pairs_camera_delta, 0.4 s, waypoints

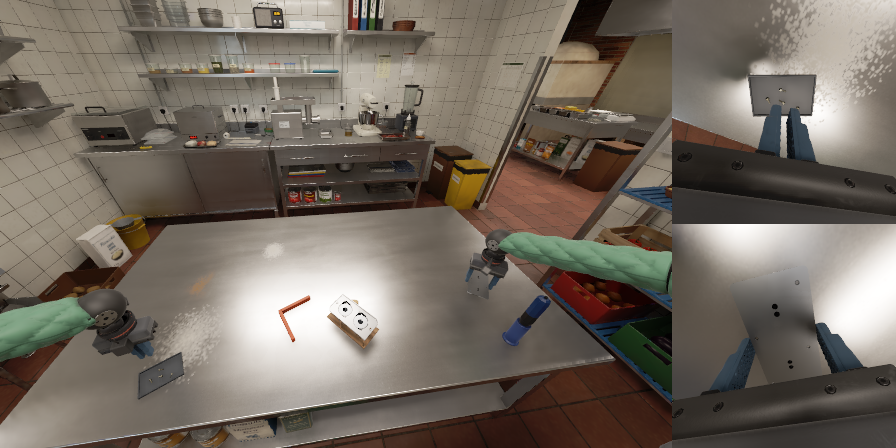R 569 231 892, 1 82 58, -88 -27 39, 71. L -541 364 636, 0 81 58, 94 -21 29, 8. Camera 1533, 0 -82 -58

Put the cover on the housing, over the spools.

R: position x=-162 y=-1 z=-32 rotation rx=-0.4 ry=-21.9 rz=-15.2 grip=-10 | L: position x=+0 y=+1 z=+0 grip=+1
